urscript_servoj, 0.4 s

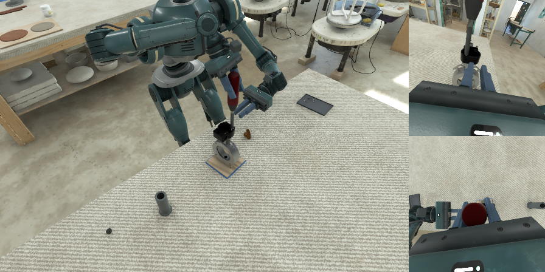R joints 124 43 -103 102 -86 75 -133, 529 -166 364, 49 10 -87, 20 -98 0, 35. L joints 45 15 -45 87 -80 54 -56, 487 -101 209, 0 -98 -20, -100 0 0, 16. Torso joints 358. Base. Camera 973 -618 836, -56 40 -73, 63 78 -5
servoj([2.1690, 0.7531, -1.7950, 1.7774, -1.4938, 1.3045, -2.3184]) # right
rq_move(174) # right
servoj([0.7794, 0.2605, -0.7806, 1.5111, -1.3880, 0.9485, -0.9764]) # left
rq_move(217) # left
set_torso([0.358])
set_base([0.000, 0.000, 0.0000])

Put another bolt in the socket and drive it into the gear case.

servoj([2.1554, 0.7561, -1.8009, 1.7942, -1.5115, 1.2910, -2.3031]) # right
rq_move(255) # right
servoj([0.7791, 0.2608, -0.7806, 1.5120, -1.3881, 0.9482, -0.9762]) # left
